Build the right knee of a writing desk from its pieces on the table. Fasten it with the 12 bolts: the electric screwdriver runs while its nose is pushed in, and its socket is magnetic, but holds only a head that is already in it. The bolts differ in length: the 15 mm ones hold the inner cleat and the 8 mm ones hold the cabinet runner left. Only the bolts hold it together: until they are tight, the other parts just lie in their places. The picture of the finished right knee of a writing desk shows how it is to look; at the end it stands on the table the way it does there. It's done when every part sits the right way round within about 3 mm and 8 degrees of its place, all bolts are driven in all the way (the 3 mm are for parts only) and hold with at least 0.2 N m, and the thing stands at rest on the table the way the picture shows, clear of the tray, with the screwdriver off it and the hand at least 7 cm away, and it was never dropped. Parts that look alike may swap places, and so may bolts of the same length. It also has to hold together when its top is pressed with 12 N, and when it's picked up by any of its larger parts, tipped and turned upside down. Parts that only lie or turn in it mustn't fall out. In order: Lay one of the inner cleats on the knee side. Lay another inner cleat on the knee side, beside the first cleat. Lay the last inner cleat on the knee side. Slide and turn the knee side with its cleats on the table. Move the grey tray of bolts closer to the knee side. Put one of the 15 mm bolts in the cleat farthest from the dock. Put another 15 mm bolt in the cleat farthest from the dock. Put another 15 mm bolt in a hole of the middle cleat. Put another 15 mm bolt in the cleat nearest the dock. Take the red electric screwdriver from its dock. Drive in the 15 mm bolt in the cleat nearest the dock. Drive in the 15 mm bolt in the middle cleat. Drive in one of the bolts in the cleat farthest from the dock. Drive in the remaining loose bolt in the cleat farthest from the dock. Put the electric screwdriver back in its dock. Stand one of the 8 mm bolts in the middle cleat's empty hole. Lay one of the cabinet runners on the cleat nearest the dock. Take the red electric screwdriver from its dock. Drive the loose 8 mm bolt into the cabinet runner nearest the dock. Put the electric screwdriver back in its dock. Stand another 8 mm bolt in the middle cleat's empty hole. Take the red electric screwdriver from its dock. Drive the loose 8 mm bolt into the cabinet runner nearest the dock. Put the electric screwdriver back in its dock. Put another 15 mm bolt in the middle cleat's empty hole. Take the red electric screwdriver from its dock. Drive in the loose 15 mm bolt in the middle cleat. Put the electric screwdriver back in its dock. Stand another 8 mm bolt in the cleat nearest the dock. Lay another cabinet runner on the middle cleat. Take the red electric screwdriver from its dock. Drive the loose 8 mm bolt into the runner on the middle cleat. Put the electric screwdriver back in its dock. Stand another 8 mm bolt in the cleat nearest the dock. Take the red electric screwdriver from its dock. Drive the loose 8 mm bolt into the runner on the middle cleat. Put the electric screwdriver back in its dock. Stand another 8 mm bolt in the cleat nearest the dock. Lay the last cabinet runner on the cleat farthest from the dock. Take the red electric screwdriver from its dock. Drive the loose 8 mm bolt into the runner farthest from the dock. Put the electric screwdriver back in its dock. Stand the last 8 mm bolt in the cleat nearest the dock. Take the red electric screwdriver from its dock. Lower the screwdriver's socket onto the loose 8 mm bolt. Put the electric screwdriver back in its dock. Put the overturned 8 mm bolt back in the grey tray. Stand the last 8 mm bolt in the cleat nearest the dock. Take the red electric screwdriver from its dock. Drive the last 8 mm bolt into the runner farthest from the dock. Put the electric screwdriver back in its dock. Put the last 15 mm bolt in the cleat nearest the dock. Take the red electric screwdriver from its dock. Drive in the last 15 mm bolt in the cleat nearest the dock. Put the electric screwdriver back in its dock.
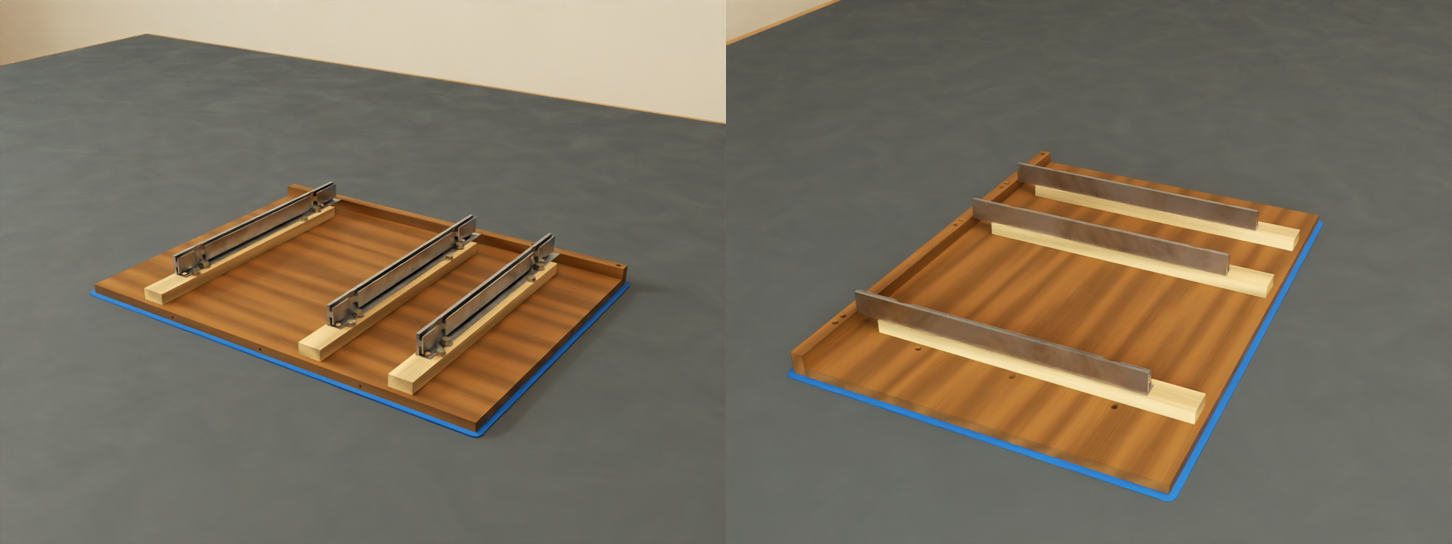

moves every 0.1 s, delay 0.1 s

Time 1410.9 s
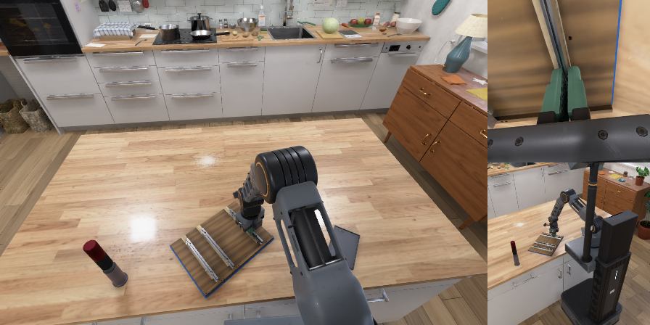C543 R506701374499600500575501566004e519581330

hold
R500500500
R500501500
hold
